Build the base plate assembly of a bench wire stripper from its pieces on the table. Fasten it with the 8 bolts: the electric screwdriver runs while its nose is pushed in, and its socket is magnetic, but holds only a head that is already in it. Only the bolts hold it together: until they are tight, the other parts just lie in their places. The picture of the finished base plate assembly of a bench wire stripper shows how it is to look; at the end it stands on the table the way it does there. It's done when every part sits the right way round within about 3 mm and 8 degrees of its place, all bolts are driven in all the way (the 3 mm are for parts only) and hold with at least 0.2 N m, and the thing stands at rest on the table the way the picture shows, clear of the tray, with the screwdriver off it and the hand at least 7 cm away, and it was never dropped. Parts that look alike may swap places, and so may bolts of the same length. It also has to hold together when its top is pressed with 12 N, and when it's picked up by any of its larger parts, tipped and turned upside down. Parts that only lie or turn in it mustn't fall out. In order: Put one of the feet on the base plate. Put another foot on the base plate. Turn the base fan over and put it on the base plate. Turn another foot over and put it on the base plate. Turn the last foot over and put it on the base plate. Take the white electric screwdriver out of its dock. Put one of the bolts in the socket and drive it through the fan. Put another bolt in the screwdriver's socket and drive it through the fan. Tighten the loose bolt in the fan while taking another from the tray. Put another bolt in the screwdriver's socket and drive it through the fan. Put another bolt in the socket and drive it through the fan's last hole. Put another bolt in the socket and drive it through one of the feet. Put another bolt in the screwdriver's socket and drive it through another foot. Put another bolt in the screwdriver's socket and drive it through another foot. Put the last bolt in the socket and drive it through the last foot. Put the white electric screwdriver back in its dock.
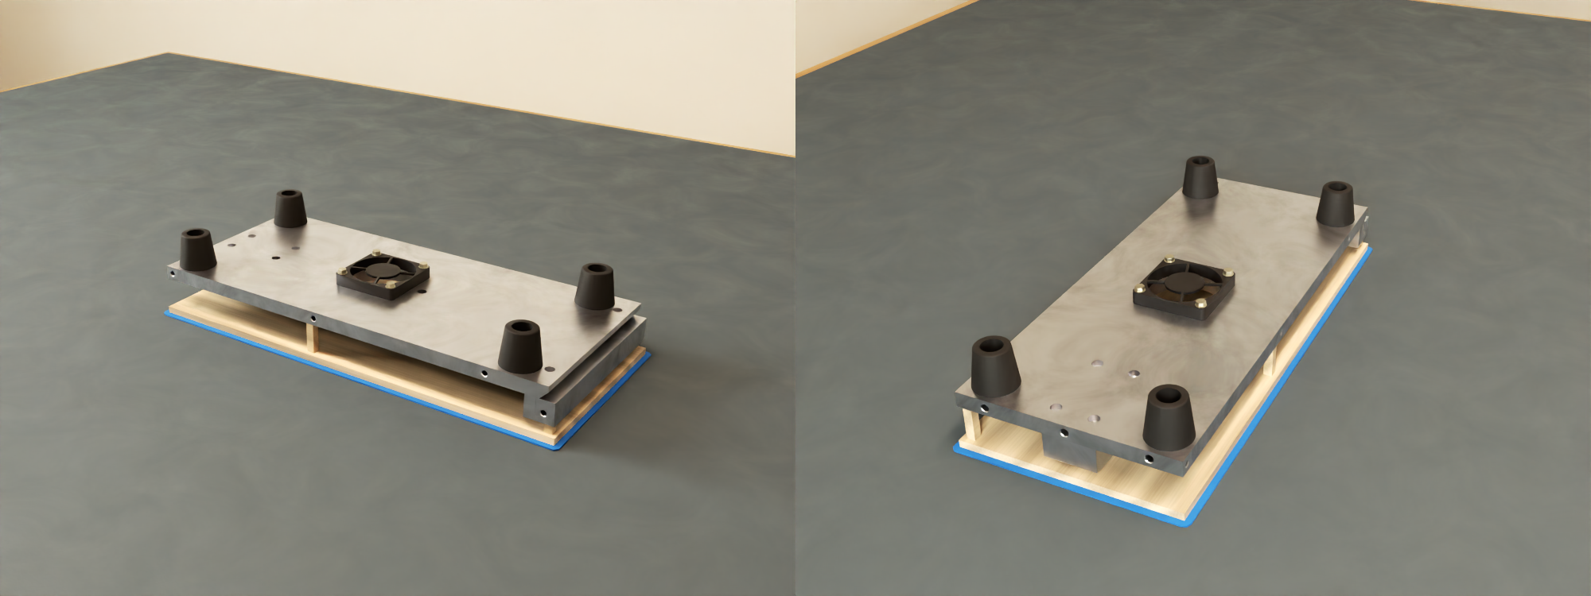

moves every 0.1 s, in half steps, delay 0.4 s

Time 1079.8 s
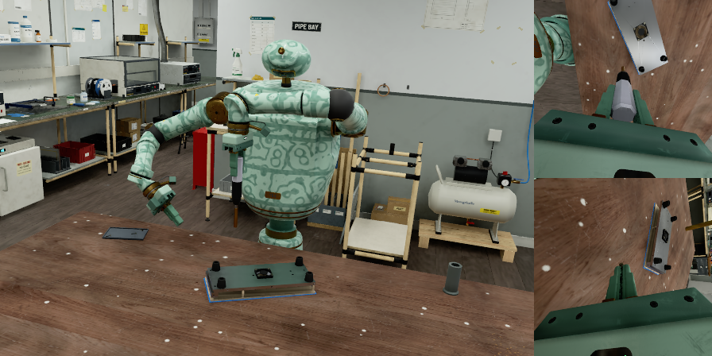C517 R437661642570563467543425449002e395605729 L481606616501600500456500410030e552546601

R569496461554524433500
R567498463551520440500
R564496466546514452500e541548476
R557490472537508464500e541542482
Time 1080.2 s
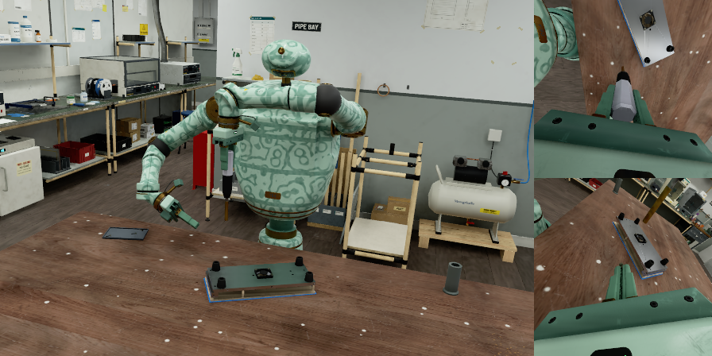C517 R452659633584536460488441420002e401617724 L474604622501600500456500410030e545545605

R550488478521506478500
R538488487510504489500
R526492496
R514494499
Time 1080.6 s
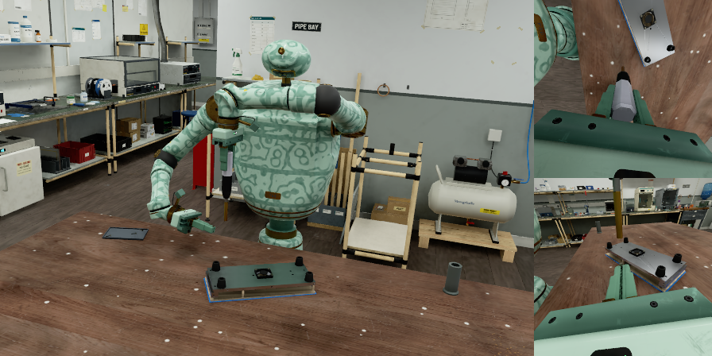C517 R466659625589513456458486410002e409627717 L474605622501600500456500410030e544545605

R506496501
hold
hold
hold
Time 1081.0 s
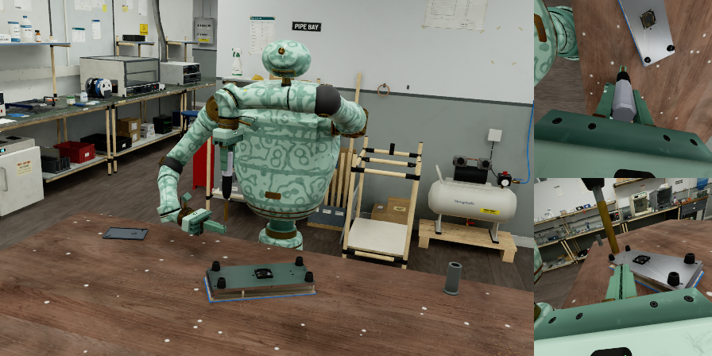C517 R474657622589508455455500411002e414631715 L474605622501600500456500410030e544545605

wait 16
L500500500
L500502500
L502506500
L502506500
L500506500
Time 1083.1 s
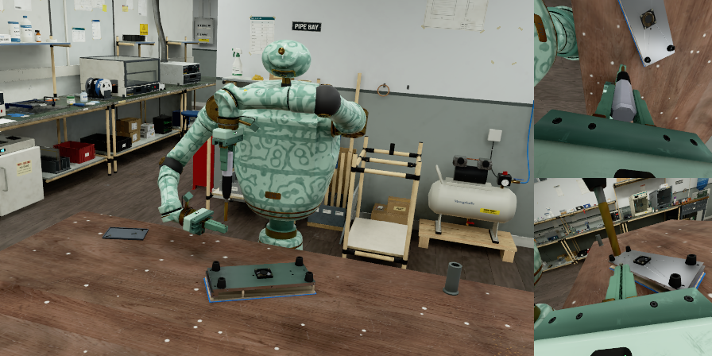C517 R475656621589509455455500411002e414631715 L474605622501600500456500410030e544545605

L500506500
L500506500
L502506501
L502504501
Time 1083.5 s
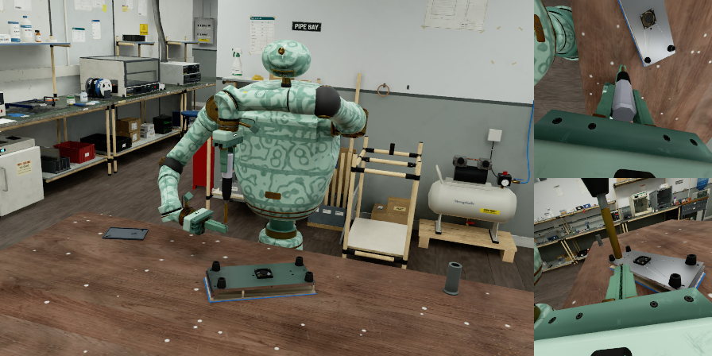C517 R475656621589509455455500411002e414631715 L474606622501600500456500410030e544546605

L502504501
L500504500
L500506500
L500506500
